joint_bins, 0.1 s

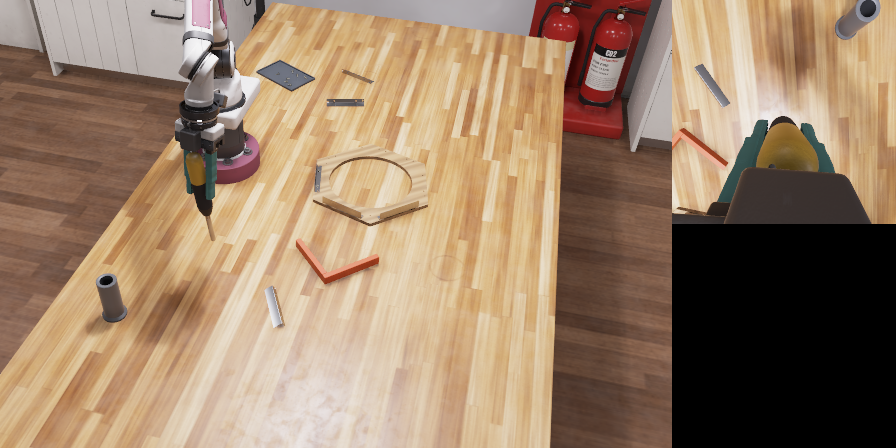R joints 71 11 108 -21 60 16, 108 -371 228, -2 -18 -98, -98 17 -2, 31. Camera 603 -1361 1107, -17 73 -66, 97 25 2

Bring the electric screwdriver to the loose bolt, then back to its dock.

139 134 118 131 130 112 0
